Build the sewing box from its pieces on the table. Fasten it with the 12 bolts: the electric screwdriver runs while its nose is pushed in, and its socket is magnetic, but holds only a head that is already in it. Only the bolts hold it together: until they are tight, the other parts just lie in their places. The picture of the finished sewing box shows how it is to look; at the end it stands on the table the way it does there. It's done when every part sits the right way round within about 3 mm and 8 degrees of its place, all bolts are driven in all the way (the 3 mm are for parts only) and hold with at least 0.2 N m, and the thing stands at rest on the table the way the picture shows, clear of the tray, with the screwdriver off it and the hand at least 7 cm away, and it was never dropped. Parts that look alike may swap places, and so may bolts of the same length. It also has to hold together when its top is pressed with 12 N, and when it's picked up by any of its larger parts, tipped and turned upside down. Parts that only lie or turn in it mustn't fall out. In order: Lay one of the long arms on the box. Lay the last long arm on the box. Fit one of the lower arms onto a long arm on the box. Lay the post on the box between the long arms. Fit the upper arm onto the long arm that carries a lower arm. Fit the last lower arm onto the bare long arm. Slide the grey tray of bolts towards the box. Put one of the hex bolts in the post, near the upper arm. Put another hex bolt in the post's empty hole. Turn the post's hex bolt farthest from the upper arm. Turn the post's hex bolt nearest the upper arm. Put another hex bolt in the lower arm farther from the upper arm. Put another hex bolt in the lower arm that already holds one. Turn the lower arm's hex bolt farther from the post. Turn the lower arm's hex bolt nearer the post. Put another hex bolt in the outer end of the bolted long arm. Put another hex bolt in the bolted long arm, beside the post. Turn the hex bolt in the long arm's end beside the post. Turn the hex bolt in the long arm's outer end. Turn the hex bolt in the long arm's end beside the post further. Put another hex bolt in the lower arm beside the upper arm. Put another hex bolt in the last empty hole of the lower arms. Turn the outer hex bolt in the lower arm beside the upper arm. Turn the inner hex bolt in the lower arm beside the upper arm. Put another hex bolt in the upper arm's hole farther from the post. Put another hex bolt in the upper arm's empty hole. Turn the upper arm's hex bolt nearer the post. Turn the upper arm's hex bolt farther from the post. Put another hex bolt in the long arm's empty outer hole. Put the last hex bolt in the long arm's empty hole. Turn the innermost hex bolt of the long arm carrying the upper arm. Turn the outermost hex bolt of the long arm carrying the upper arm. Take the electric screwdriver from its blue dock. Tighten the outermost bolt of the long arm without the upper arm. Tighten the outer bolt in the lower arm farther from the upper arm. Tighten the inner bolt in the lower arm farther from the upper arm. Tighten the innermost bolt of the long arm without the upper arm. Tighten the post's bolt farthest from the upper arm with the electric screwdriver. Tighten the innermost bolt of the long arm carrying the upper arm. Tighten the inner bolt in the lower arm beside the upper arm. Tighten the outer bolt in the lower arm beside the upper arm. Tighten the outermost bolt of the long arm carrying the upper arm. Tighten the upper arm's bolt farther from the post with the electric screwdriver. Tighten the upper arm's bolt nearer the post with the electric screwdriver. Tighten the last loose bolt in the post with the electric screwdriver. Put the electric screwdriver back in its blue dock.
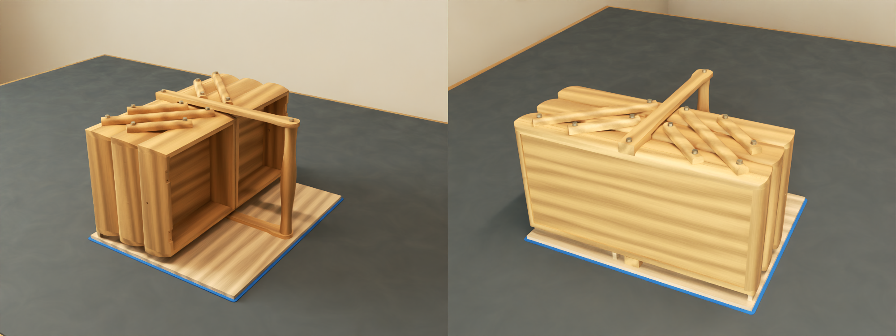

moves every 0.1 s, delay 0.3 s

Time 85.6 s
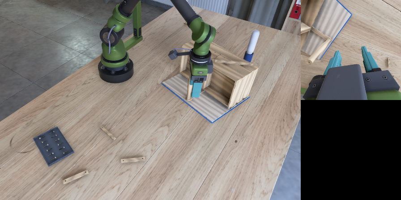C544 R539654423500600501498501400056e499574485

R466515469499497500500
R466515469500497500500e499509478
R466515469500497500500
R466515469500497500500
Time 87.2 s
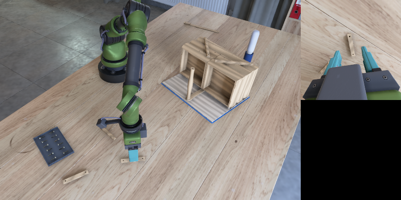C544 R486680375500600501514501401056e489592446

hold
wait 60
R500501500501500498500
R500502500501500495500
R500503500501500492496
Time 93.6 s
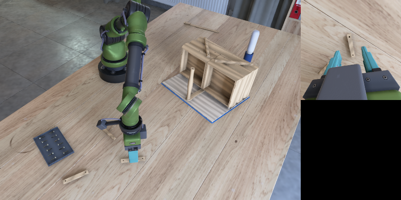C544 R486681375500600500514500401056e489592446

R500504500501500488500
R500505499502500485496
R500505499502500483500
R500505499502501483496
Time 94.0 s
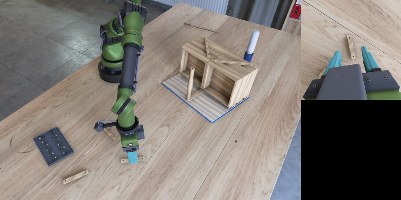C544 R487682375509600502514501401056e486592445

R499504500502501483500
R499504499502500484496
R499504500503500484500
R499505500503500484496
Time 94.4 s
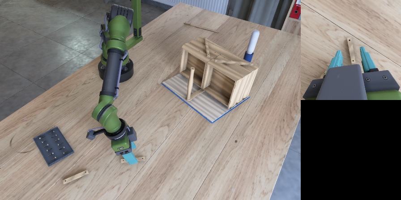C544 R486684375533594504513500401048e477592441

R499506499502501485500
R499508499501501488496
R499509500500500493500
R499507501500500498496e500506496
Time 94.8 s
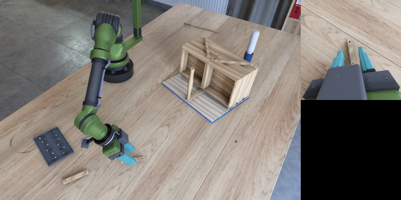C544 R486686374554584508513501401040e467596436

R500505500
R500503500500500500496
R500502500
R499501500500500500495
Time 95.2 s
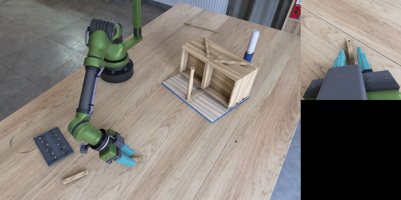C544 R486689374561579508512500401032e462600433

hold
R500500500500500500496
hold
R501500500500500500496
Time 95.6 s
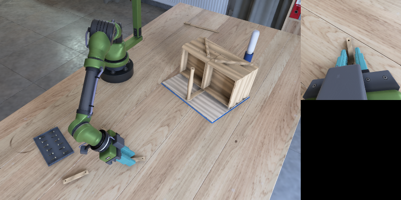C544 R485690374561579508513500401024e463600433

hold
R500500500500500500496
hold
R500500500500500500497
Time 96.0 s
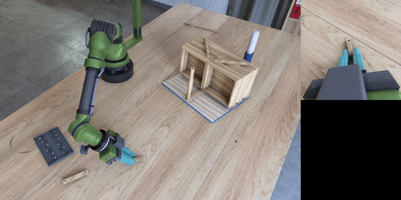C544 R486690374561579508513500401016e463600433

hold
R500500500500500500497
R500500500500500500497
R500500500500500500497
R500500500500500500497
R500500500500500500497
R500500500500500500497
R500500500500500500497
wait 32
R500496500
R500491500
R501482500500500501500
R503475500500499503500
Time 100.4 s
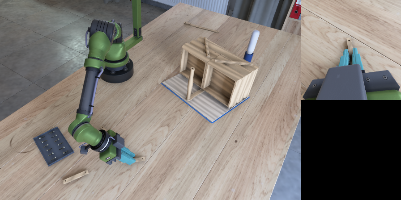C544 R486690374561579508513500401012e463600433

R507474501499498508500
R510479503498498513500
R512487504497497517500
R512494504497496518500
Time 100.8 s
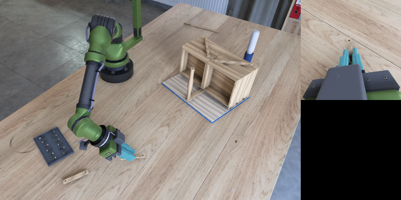C544 R486683374560580508513500401012e464596436

R512498504497496518500
R512498504497496517500
R512499504497497517500
R512500503496497518500
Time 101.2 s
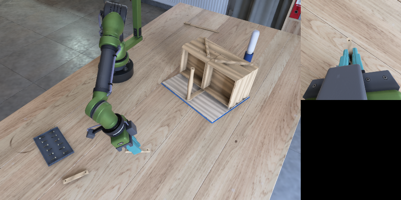C544 R491677376540591507517500402012e474590442

R512499504496496518500
R512499504496496517497
R512499503495496517500
R513500503495496517500e531508514
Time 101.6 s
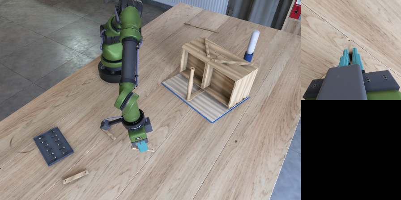C544 R496676377515599503522500403012e485589447

R513499503495497518500
R513499504495497518500
R513499503494496517500
R512499503494496517500
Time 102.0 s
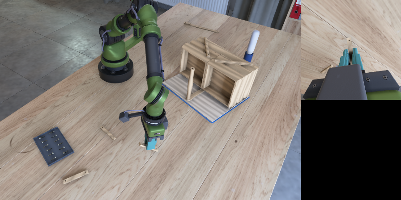C544 R501676379489599497528500404012e497590453

R512499502494497517500
R513498501494497517500
R513498501494497516500
R513497501493496516500
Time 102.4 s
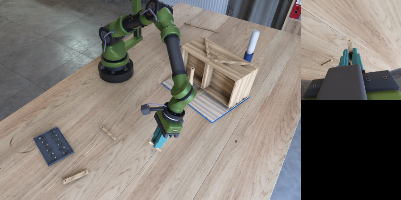C544 R506675380464593488533500406012e509596459

R513497502493496517500
R514499502493497516500
R513505502493497514500
R511512501494497512500
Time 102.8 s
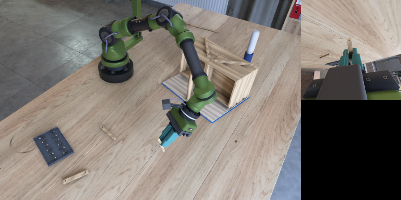C544 R512674381444580477537500407012e518604464

R507514501497498507500
R502512500
R500507500500500500500
hold
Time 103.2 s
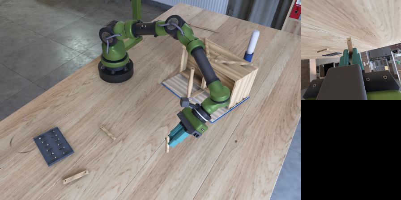C544 R517676382430563467542499409012e525615467

hold
hold
hold
hold
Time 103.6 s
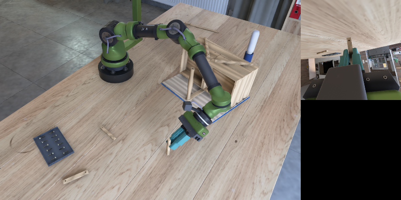C544 R518680382429562466542499409012e526618467

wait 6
R500501501
R500502501
R500503500
R500503500
R500502500
R500502500
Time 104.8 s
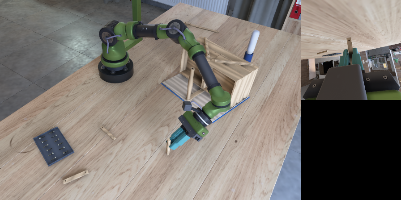C544 R518680382429562466542499409012e526618467

R500502500
hold
R500501501
R500501500
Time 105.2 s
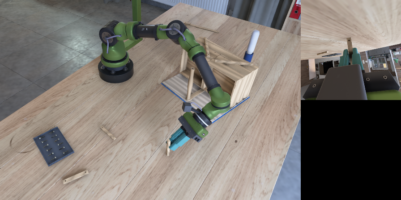C544 R518681382429562466542499409012e526619467

R501501500
hold
hold
hold
hold
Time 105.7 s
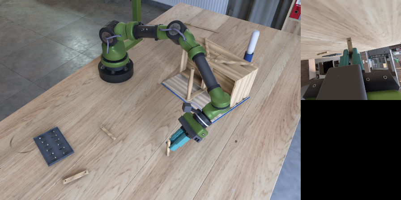C544 R518682382429561466542499409012e526619467

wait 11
R500501500500500500515
hold
R500501500500500500509
hold
hold
hold
R500500500501500499506
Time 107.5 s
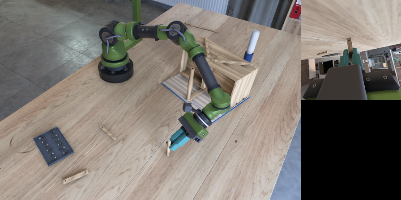C544 R518682382428561466542499409018e526619467

R500500500502500496500
R499499500504500492515
R498499500506500488500
R498500500508500485520
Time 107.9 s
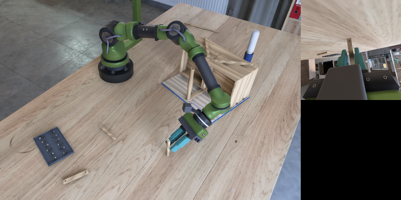C544 R518682382429562467542500409021e526619467

R499500500508500484500
R499500499508500484500
R499500499508500484500
R499500500508500484500e482481490
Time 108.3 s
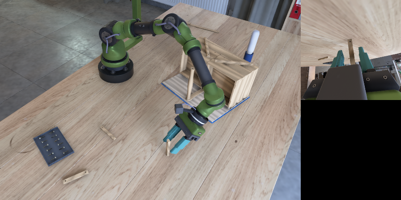C544 R517682382442577473542500409041e522611465

R499500500508500483500
R499500499508500483500
R499500499507500484500
R499500500507500484500
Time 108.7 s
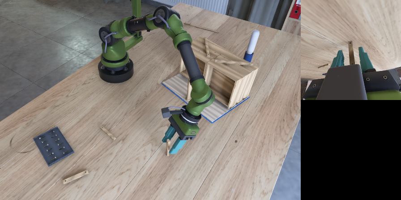C544 R517682382462591483543501410041e514602460

R499500500508500484500
R499500499508500484500
R499500499508500484500
R499500499508500483500
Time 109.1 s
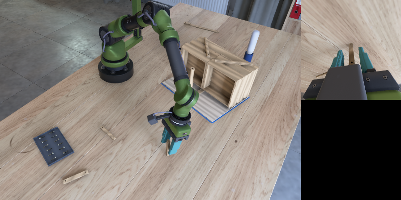C544 R517682382486599494543500410041e505596455

R499500499508500483500
R499500499507500484500
R499500500508501484500
R499500500508500484500
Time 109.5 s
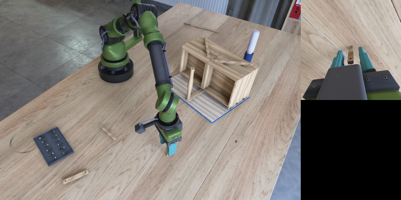C544 R516682381510599505543501410041e495593448

R499501500508500484500
R499501499508500484500
R498501499508500484500e482512485
R498500500507500483490
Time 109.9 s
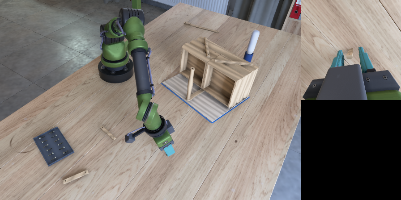C544 R516681381533593516543501410041e485595442

R499500500507500483500
R498500500508501484500
R499500500506500487500
R499499500504500491500
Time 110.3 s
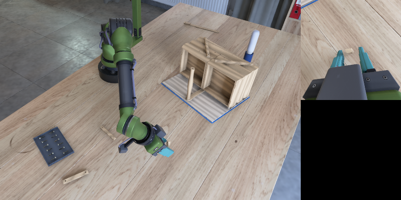C544 R515682381554580526543500410041e477600436

hold
R500500499501500499500
hold
hold
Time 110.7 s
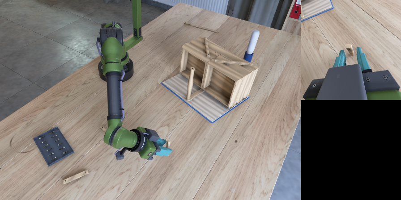C544 R515681381567567532543500410031e470606431

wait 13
R500500500500500500496
hold
R500500500500500500496
R500500500500500500505
R500500500500500500505
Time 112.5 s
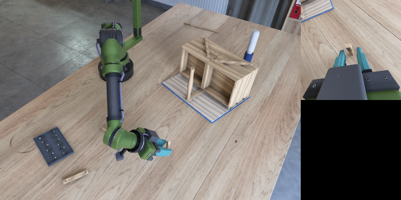C544 R515681380567567532543501410031e469606431

hold
R500500500500500500505
hold
R500500500500500500496
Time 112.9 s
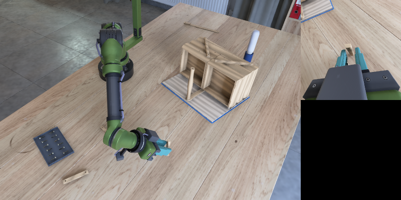C544 R515681380567567532543500410023e469606431

hold
R500500500500500500495
hold
R500500500500500500497
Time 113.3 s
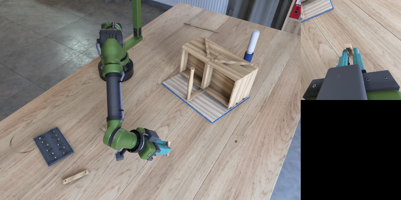C544 R515681380567567532543500410015e469606431

hold
R500500500500500500497
R500500500500500500497
R500500500500500500497
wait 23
R500498501
R500494501
R501486502
R503478506499499501500
R507473513497496504500
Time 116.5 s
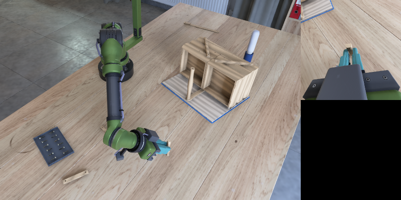C544 R515681381567567532543501410012e469606431

R513473522495494508500
R518474529494492510500
R520474532494491511500
R519474532493491511500
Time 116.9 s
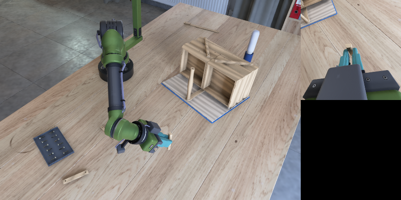C544 R516673383565569532545500411012e470599435

R518475532493491511500e518473535
R517476532492491511500
R517476533492491511500
R516476534492491511500
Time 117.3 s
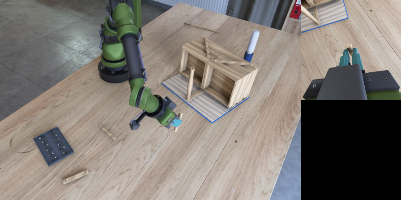C544 R524662397549581532555499417012e477585448

R515475535492491510500
R514475535491490510500
R515477536490490510500
R515480537490490510500
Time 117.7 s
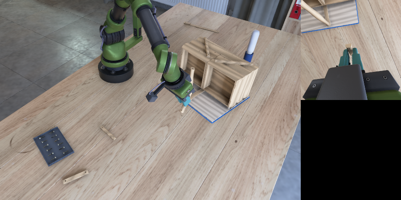C544 R532651411531591526566499425012e483575463

R514483538489490509500
R514486538489490509500
R514489538488490509500
R513493538488490508500
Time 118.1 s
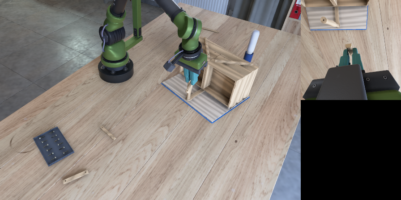C544 R538642426514598515576499435012e482568477

R512496538488490508500
R511497537487490508500
R511498538487490507500
R510498538487490506500
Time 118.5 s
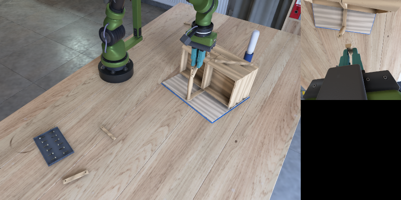C544 R543637443500600498585499447012e481565487

R509499537486490506500
R508500537486490505500
R507501538486490505500
R506502538486490504500
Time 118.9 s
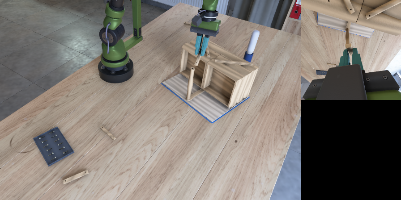C544 R548636459491597478592500461012e480564494

R505504537486490504500
R504504536486490503500
R504503536485490503500
R504506532487491502500
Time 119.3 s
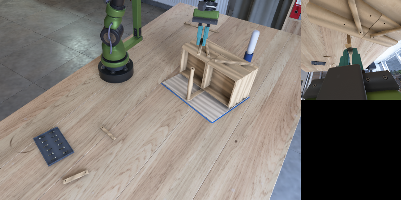C544 R551636475489589456597499475012e482564499

R503512525490493501500
R502515514494496501500
R502514506
R501509501
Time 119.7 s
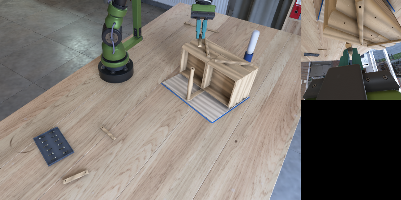C544 R553638490494578437599500490012e487566505

hold
hold
R500500500500500500500
hold
